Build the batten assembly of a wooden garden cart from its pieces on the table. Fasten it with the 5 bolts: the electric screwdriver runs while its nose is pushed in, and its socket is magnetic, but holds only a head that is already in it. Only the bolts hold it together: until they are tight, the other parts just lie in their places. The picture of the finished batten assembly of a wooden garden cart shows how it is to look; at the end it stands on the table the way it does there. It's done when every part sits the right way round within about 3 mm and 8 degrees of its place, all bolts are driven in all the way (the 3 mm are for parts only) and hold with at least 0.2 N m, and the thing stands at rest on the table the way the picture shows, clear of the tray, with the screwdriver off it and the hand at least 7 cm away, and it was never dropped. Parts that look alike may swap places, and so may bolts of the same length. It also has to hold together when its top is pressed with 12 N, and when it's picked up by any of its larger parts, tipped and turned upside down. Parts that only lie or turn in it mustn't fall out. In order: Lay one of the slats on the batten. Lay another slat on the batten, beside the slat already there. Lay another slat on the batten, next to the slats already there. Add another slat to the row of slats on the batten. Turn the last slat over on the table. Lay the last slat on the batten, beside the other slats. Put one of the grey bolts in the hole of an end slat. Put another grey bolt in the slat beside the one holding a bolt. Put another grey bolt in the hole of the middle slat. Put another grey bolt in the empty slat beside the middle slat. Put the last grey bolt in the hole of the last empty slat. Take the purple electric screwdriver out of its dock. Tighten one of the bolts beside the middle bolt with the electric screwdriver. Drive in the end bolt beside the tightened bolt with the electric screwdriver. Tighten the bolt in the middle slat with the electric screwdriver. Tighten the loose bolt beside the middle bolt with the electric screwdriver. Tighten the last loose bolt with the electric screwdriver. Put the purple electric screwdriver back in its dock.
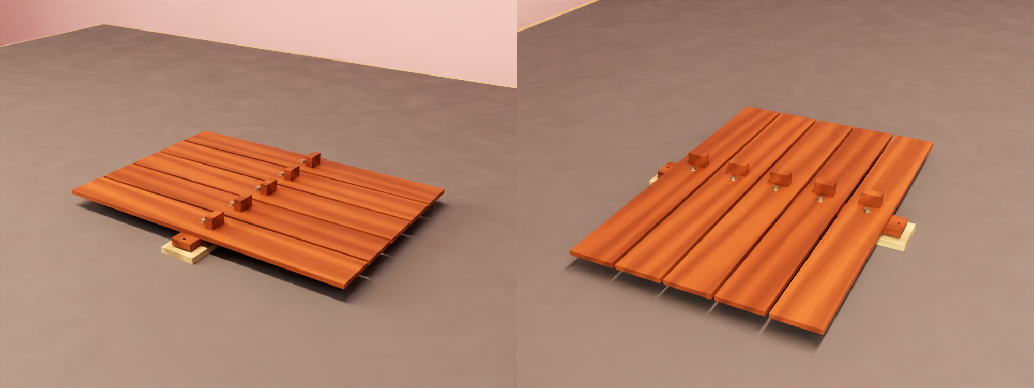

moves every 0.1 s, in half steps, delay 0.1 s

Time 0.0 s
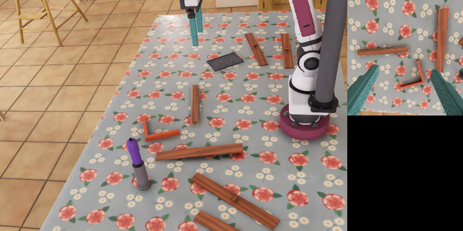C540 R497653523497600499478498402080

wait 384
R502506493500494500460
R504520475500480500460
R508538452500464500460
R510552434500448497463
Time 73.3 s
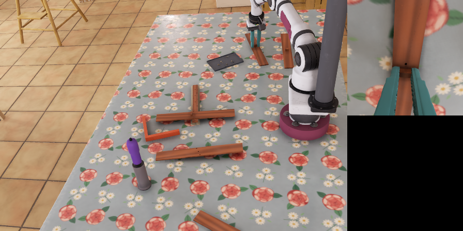C540 R562743653497599516400498492017

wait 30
R500488500
R499462499
R488442487500494500500
R475438466500486500500
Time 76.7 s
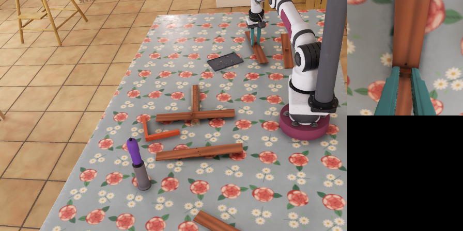C540 R561737652497599517400498491017

R459454443500478500500
R442476423497472500500
R436494412497468500500
R433498409497466500500
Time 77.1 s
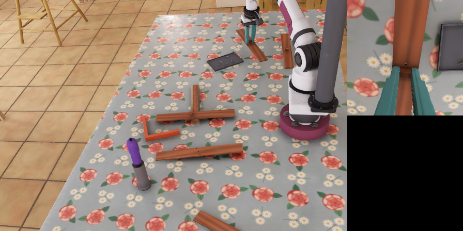C540 R551731638494598517404499473017

R432498408497466500500
R433498407497466500500
R435500408497464500500
R435502408496466501500
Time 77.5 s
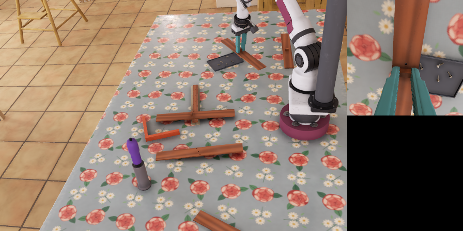C540 R538730619491598515413499451017

R435502408497466500500
R436500410497466500500
R436498410497464500500
R435496408499464501500
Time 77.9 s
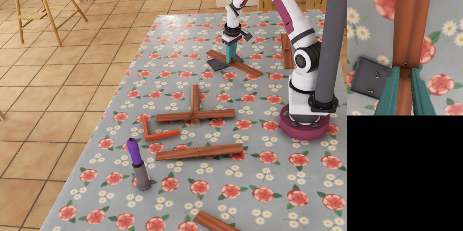C540 R525730601488599512427500432017

R433496407499466501500
R435498408496466501500
R435500408496466501500
R435500408497464500500
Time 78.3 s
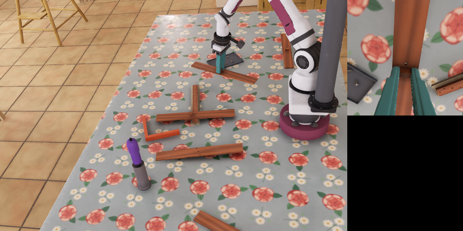C540 R512730582486599508445499416017

R432498408499464501500
R432498408499466501500
R432500408497466503500
R432500408496466501500
